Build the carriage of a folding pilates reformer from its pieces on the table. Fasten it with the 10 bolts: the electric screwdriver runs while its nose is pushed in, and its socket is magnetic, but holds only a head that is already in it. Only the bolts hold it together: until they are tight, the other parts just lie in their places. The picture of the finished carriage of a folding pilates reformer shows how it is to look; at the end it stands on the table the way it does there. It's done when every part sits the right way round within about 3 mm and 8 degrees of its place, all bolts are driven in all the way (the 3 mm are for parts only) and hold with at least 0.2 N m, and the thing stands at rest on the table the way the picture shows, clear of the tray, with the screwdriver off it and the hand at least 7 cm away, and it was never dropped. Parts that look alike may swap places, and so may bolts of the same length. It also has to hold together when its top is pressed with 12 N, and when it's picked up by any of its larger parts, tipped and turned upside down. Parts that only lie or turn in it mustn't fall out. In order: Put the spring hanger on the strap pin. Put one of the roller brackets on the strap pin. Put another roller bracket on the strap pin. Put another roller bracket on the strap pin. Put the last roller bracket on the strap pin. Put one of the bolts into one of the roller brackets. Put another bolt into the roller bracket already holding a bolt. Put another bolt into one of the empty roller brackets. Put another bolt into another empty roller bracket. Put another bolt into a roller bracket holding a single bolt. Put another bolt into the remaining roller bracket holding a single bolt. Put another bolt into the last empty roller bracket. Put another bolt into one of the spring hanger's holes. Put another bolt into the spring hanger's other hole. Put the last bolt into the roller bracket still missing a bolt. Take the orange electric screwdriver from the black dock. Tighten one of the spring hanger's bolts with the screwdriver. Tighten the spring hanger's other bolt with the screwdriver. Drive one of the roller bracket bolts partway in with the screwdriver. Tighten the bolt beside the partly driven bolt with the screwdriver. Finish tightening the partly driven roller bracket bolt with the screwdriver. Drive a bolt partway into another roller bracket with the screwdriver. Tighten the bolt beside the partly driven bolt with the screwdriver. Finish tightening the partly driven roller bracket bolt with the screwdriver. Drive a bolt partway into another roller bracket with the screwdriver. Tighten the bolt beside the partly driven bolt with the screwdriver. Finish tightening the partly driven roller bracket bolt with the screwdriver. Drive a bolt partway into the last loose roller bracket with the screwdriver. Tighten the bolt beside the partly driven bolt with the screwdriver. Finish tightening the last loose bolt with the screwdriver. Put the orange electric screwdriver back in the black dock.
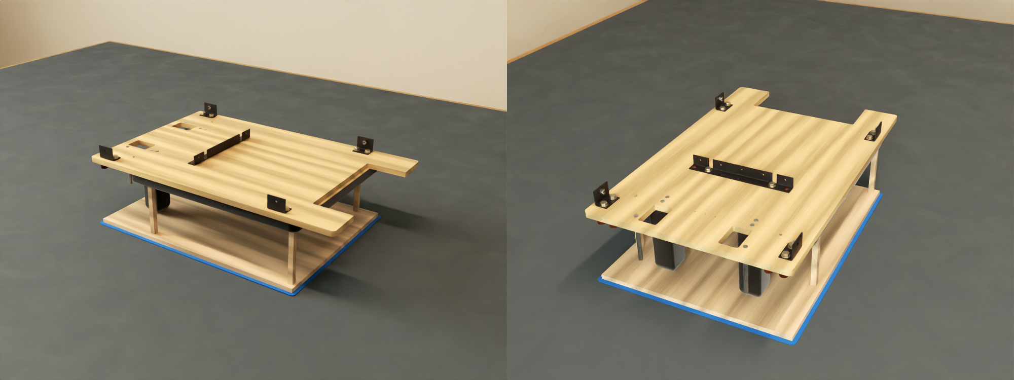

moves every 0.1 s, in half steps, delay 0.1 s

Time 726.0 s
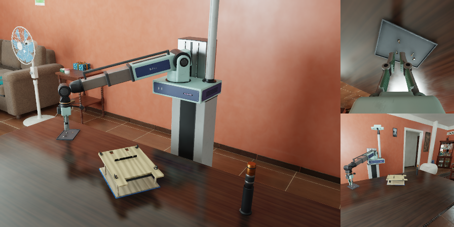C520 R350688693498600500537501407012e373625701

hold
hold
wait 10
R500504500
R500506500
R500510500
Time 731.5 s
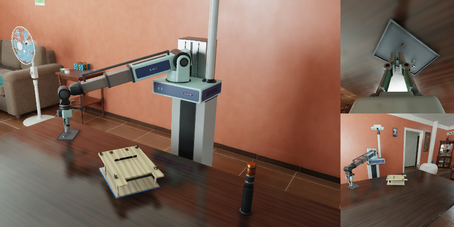C520 R350691695499600500567501426006e373628703

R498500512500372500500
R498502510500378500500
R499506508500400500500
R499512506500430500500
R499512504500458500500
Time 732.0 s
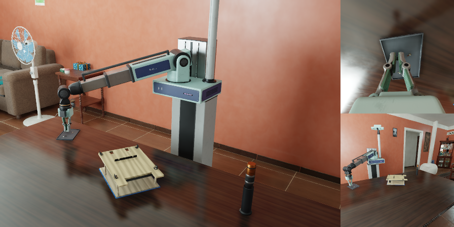C520 R349692697500600499600500498006e372629704

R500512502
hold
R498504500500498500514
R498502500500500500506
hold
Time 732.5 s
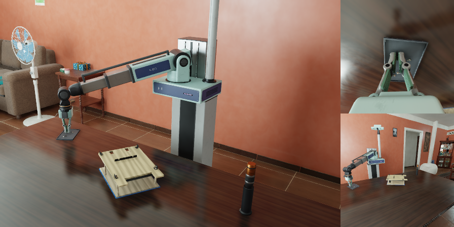C520 R349693697500600499599500511006e372630704

hold
hold
R502498500
R502496500
R500488500
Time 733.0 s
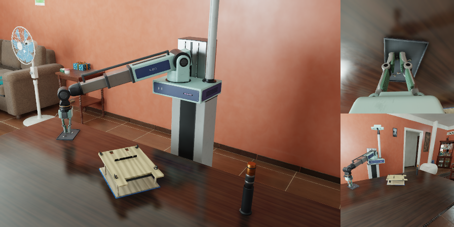C520 R349693697500600499599500511012e372630704

R500478500
R500472502
R500472502
R500480502
hold
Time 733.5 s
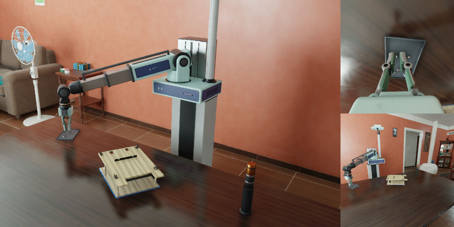C520 R349689697500600499599500511012e372626705

R500496500
hold
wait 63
R500496500504500501500
R500492498508500501500
R501488496516500503500
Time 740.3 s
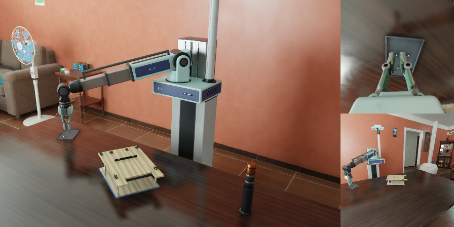C520 R349688698500600500599500511012e372625704

R499486494526498503500
R500486492540498504500
R500488490552498506500
R501490486562500508500
R501494486566500508500
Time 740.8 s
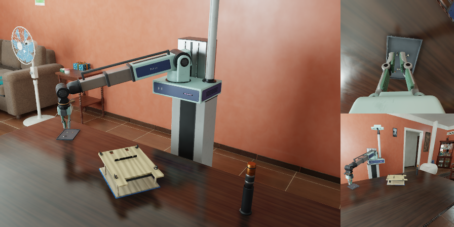C520 R349685696497597523599501512012e374625689

R501498486568498507500
R500502488564498506500
R500504488564498506500
R502506488564500508500
R502510488566500506500
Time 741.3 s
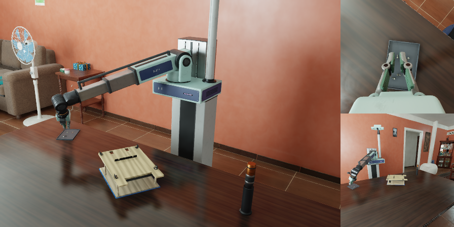C520 R349685694491577563599500513012e375637667

R502512490568500507500
R502512490564500506500
R502510490558498507500
R501508492546500505500
R501506494534500502500
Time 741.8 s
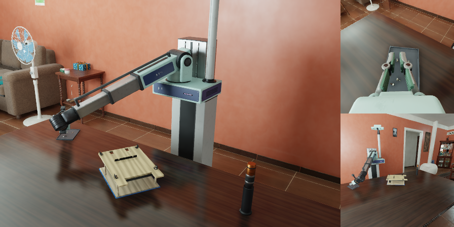C520 R350687692488543589599500514012e376656653

R500504498520500502500
hold
R500500500504500501500
R500500500
hold
